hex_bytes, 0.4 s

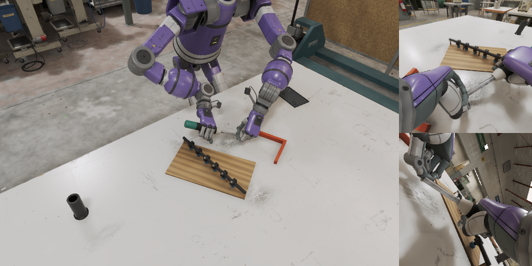R 24 812 787, -24 81 -54, 32 -46 -83, 0, tips 35 64 103, 20 37 69, 5 36 68, -9 34 62. L 163 818 835, -52 83 20, 3 -22 98, 0, tips 19 -40 107, 19 -53 107, 7 -44 64, -10 -42 57. Base. Camera 1596, 0 69 72, 100 -1 0

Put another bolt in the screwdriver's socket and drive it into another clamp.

800800800800800800FFF8008008008008008008008008008008008007FE7E57E6800800800FFF800800800800800800800800800800800800800800800
